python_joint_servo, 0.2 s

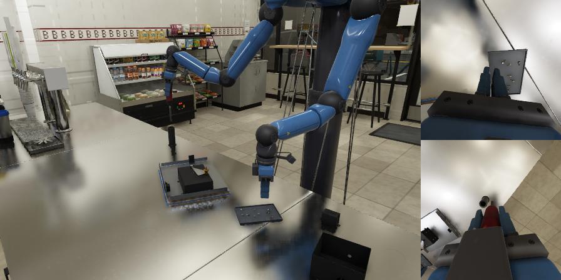R joints 56 29 91 2 -109 -10, 392 -667 296, 15 -15 -98, -71 -71 0, 37. L joints -10 16 69 0 -85 -38, 521 137 56, -1 0 -100, 75 66 0, 10. Torso joints 778. Base. Camera 1241 693 597, -61 -72 -35, -76 65 -3
right.servo_j([0.978, 0.512, 1.596, 0.038, -1.904, -0.174])
right.gripper.move(0.037)
left.servo_j([-0.175, 0.276, 1.209, 0.002, -1.486, -0.670])
left.gripper.move(0.010)
torso.move(0.778)
base.move(0.000, 0.000, 0.000)

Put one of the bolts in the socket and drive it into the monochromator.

right.servo_j([0.978, 0.512, 1.600, 0.038, -1.908, -0.173])
right.gripper.move(0.000)
left.servo_j([-0.176, 0.263, 1.197, 0.003, -1.462, -0.487])
